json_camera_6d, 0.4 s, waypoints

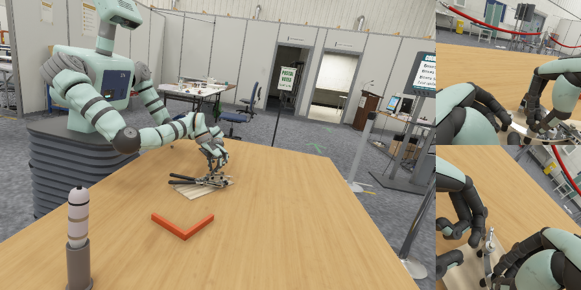R -20 98 1004, -14 94 30, 88 26 -39, 3, tips 13 32 104, 20 46 105, 5 48 105. L -12 81 1049, -46 66 -60, -88 -25 40, 5, tips 15 -27 90, 15 -52 92, 5 -36 62. Base. Camera 449, 14 -94 -30
{"right": {"position": [-0.020, 0.098, 1.004], "rotation": [0.450, -0.213, 0.867, 0.882, 0.259, -0.394], "gripper": 0.003, "thumb": [0.013, 0.032, 0.104], "index": [0.020, 0.046, 0.105], "middle": [0.005, 0.048, 0.105]}, "left": {"position": [-0.012, 0.081, 1.049], "rotation": [-0.108, -0.712, -0.694, -0.882, -0.253, 0.397], "gripper": 0.005, "thumb": [0.015, -0.027, 0.090], "index": [0.015, -0.052, 0.092], "middle": [0.005, -0.036, 0.062]}, "base": [0.000, 0.000, 0.000]}

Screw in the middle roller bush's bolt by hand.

{"right": {"position": [-0.020, 0.099, 1.004], "rotation": [0.450, -0.213, 0.867, 0.882, 0.259, -0.394], "gripper": 0.009, "thumb": [0.013, 0.028, 0.104], "index": [0.020, 0.049, 0.105], "middle": [0.005, 0.052, 0.104]}, "left": {"position": [-0.012, 0.081, 1.049], "rotation": [-0.108, -0.712, -0.694, -0.882, -0.253, 0.397], "gripper": 0.004, "thumb": [0.015, -0.027, 0.090], "index": [0.015, -0.052, 0.092], "middle": [0.005, -0.037, 0.062]}, "base": [0.000, 0.000, 0.000]}
